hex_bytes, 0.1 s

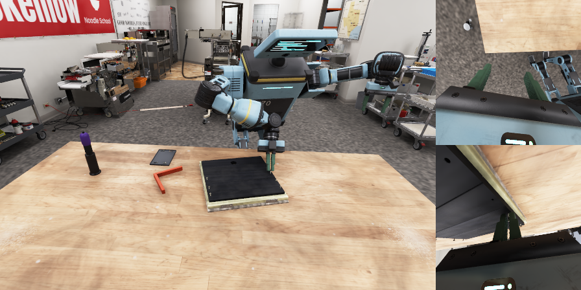R 235 542 806, -5 79 -61, 100 0 -7, 6. L 743 338 1013, 0 100 0, -94 0 33, 71. Base. Camera 594, 0 47 88, 100 -1 0

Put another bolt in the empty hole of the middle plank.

80780580C800800800FFE8008008008008008005AA800800800
